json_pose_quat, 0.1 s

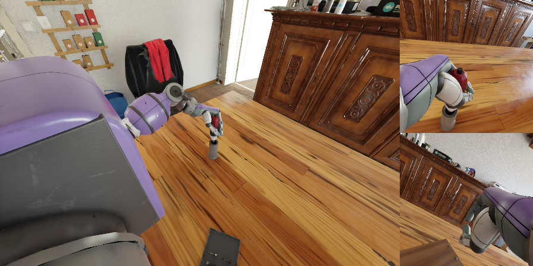R 540 -350 302, 52 13 -85, 85 0 52, 2, tips 18 34 107, 18 59 108, 6 43 74, -10 41 66. L 475 374 160, -2 -70 -71, -100 0 3, 0, tips 15 -41 123, 22 -48 125, 6 -45 120, -11 -43 55. Base. Head 52 42. Camera 138 66 562, 46 59 -67, 79 -62 0
{"right": {"position": [0.540, -0.350, 0.302], "rotation": [0.148, 0.668, 0.691, 0.234], "gripper": 0.002, "thumb": [0.018, 0.034, 0.107], "index": [0.018, 0.059, 0.108], "middle": [0.006, 0.043, 0.074], "ring": [-0.010, 0.041, 0.066]}, "left": {"position": [0.475, 0.374, 0.160], "rotation": [0.279, 0.659, -0.648, 0.259], "gripper": 0.000, "thumb": [0.015, -0.041, 0.123], "index": [0.022, -0.048, 0.125], "middle": [0.006, -0.045, 0.120], "ring": [-0.011, -0.043, 0.055]}, "base": [0.000, 0.000, 0.000], "head": [0.904, 0.728]}

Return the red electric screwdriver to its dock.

{"right": {"position": [0.539, -0.350, 0.303]}, "left": {"position": [0.474, 0.375, 0.156], "rotation": [0.278, 0.660, -0.649, 0.257], "thumb": [0.011, -0.068, 0.110], "index": [0.020, -0.036, 0.119], "middle": [0.004, -0.031, 0.108], "ring": [-0.010, -0.044, 0.056]}, "head": [0.902, 0.728]}
